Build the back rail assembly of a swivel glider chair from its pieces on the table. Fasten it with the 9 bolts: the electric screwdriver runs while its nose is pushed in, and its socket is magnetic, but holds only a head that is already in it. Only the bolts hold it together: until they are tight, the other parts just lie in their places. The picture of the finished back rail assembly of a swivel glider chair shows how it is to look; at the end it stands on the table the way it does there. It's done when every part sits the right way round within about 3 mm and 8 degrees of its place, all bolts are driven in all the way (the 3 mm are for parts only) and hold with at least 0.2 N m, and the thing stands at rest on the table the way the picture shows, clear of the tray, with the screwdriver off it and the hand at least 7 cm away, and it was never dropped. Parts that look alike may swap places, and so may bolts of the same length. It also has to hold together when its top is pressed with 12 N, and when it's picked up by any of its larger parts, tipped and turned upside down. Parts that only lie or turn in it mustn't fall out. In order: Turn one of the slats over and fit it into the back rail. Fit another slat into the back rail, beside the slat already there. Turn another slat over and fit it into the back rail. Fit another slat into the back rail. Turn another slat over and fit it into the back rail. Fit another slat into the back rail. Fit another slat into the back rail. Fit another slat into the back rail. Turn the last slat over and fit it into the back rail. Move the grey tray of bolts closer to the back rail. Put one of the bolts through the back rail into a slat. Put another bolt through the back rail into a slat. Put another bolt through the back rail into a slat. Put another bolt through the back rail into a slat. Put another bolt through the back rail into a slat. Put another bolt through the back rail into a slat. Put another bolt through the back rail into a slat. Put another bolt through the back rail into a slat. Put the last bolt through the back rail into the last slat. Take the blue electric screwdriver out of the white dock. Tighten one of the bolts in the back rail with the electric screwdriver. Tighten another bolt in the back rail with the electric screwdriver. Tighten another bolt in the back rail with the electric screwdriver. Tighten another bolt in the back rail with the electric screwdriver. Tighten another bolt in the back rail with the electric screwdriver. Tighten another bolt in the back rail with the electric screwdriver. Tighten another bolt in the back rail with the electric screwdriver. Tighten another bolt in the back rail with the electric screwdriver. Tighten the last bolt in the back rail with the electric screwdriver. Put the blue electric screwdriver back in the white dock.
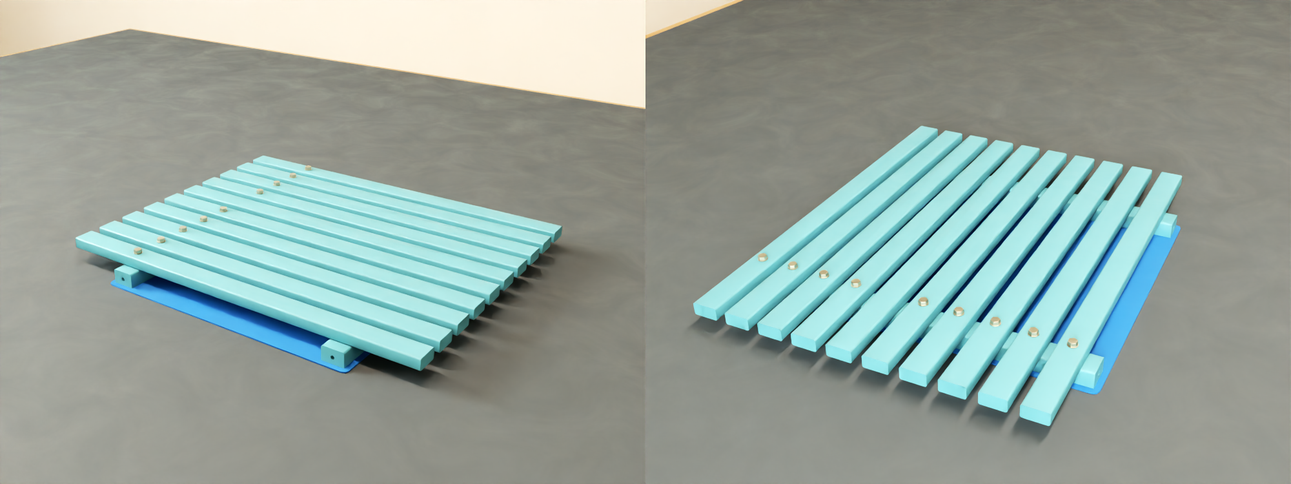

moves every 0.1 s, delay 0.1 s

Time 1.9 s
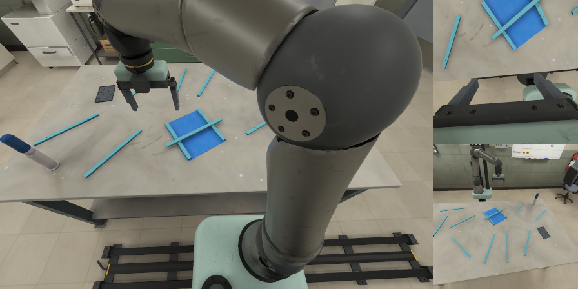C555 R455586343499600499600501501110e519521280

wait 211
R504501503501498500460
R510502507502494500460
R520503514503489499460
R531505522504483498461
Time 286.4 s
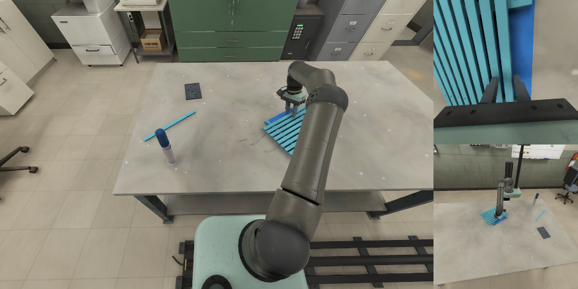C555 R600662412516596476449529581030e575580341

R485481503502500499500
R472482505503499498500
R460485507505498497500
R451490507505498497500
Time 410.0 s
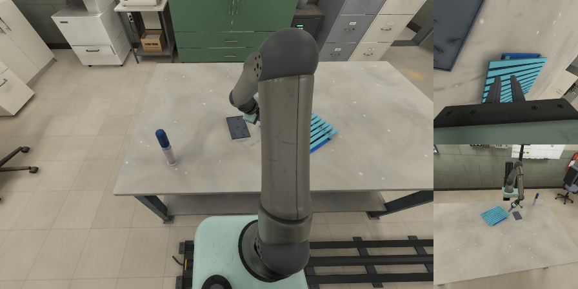C555 R557651393563574522540444573018e528539320

R472505502484475489500
R471506502484476489500
R471507501484476488500
R472508502484475488500
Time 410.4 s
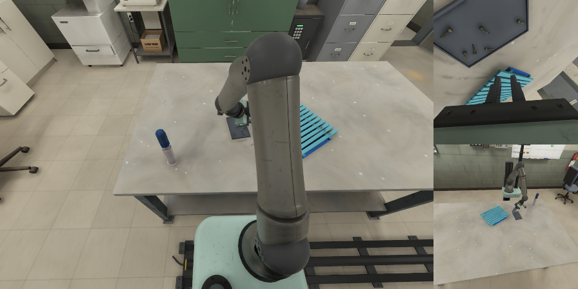C555 R544653394565570529500462592018e523541322

R472508502484476487500
R472510501484477487500
R475511501486480488500
R482513501489484490500
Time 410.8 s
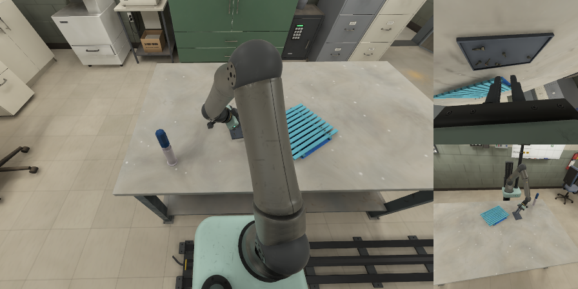C555 R532657395566566536461489591018e517545325

R489513501493490494500
R495511500497496498500
R499506500
R500503500
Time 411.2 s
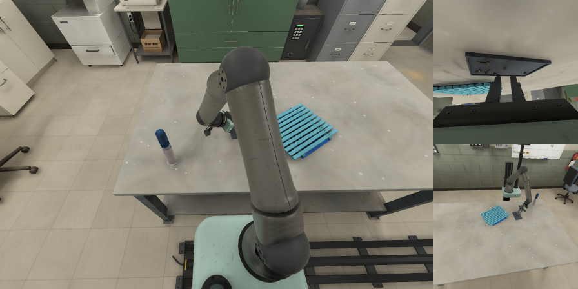C555 R528662395567564539449500586018e513549328

hold
hold
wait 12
R500501500500499500495
R500503500
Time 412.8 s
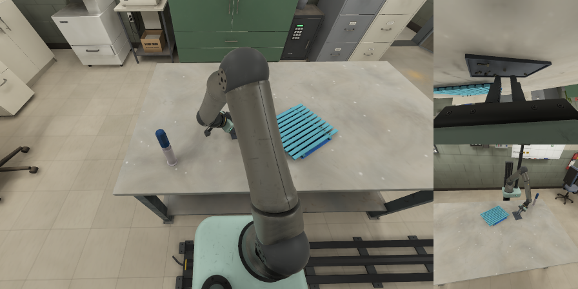C555 R528662395566564539449500586018e512549328

R499505499
R499505499
R500504500
R501504500
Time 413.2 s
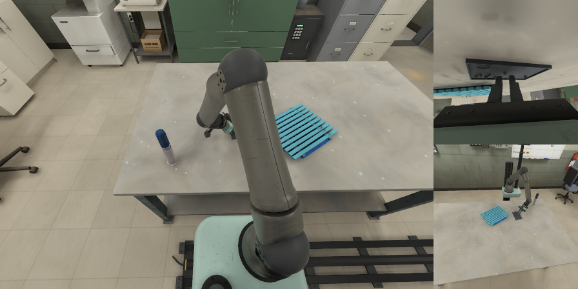C555 R528664395566564539449500586013e512550329

R500504500
hold
R500502500
R500502500
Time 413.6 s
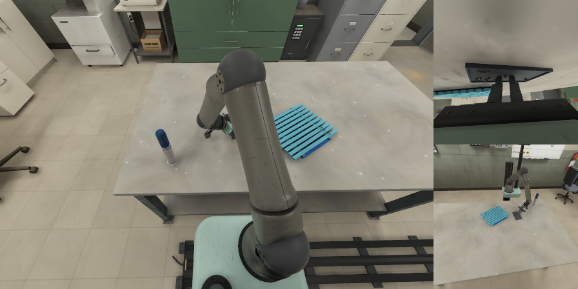C555 R528665395566564539449500586013e511551329

R500502500
hold
R500502500
R500503500
R500500500
hold
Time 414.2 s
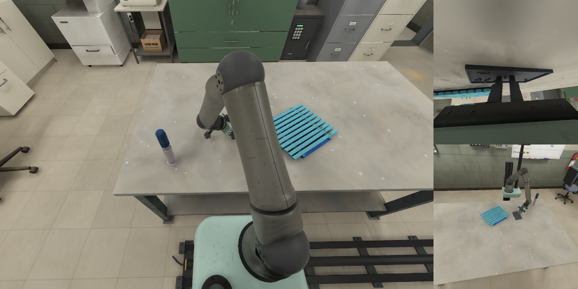C555 R528666395566564540449500586013e511552330

hold
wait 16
R500500500500500500487
hold
hold
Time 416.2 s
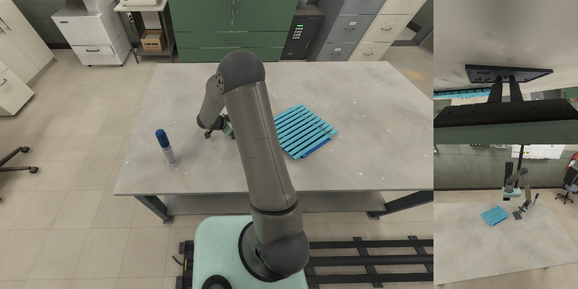C555 R528666395566564539449500586006e511551330

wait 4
R500497499
R501492499500501500500
R504487500502504502500
R508485501505507504500
